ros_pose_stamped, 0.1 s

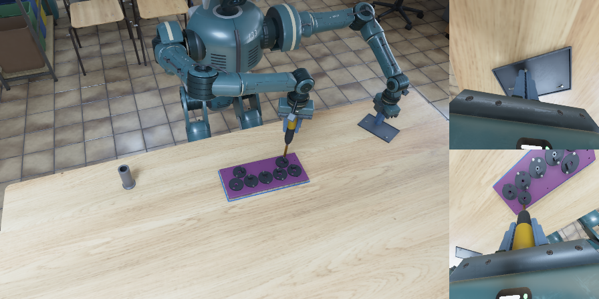R 384 120 188, -1 1 -100, -42 -91 0, 30. L 318 591 15, 0 0 -100, 100 -6 0, 2. Base. Camera 1074 -352 1031, -61 20 -77, 31 95 1
right_pose: {position: {x: 0.3838, y: 0.1198, z: 0.1881}, orientation: {x: -0.977, y: 0.215, z: 0.003, w: 0.002}}
right_gripper: {position: 0.0296}
left_pose: {position: {x: 0.3179, y: 0.5913, z: 0.0150}, orientation: {x: -0.729, y: -0.685, z: 0.001, w: 0.001}}
left_gripper: {position: 0.0016}
base: {forward: 0.0000, left: 0.0000, turn_left: 0.000}

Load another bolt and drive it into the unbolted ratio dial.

right_pose: {position: {x: 0.3840, y: 0.1208, z: 0.1869}, orientation: {x: -0.977, y: 0.214, z: 0.004, w: 0.003}}
right_gripper: {position: 0.0000}
left_pose: {position: {x: 0.3180, y: 0.5914, z: 0.0140}, orientation: {x: -0.729, y: -0.685, z: 0.001, w: 0.002}}
left_gripper: {position: 0.0001}
base: {forward: 0.0001, left: 0.0000, turn_left: 0.000}
